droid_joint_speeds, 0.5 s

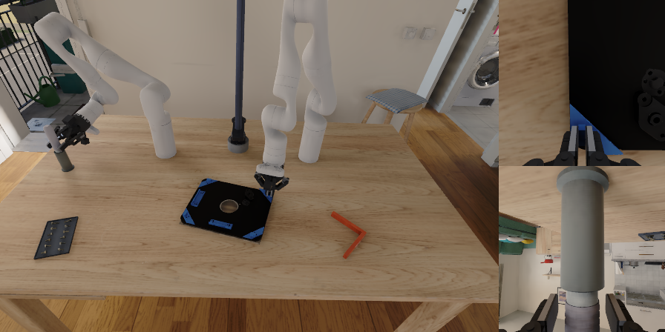R joints -104 60 21 130 -85 93 10, 185 -712 119, 91 -34 -24, 35 94 0, 49. L joints 44 30 13 125 -15 26 -5, 344 131 57, 0 0 -100, -25 -97 0, 7. Camera 1072 28 783, -77 2 -64, 0 100 4

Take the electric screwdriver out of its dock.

[0.00, 0.00, 0.00, 0.00, 0.00, 0.00, 0.00, 1.00, 0.11, 0.07, 0.08, -0.11, 0.07, 0.16, -0.11, 1.00]
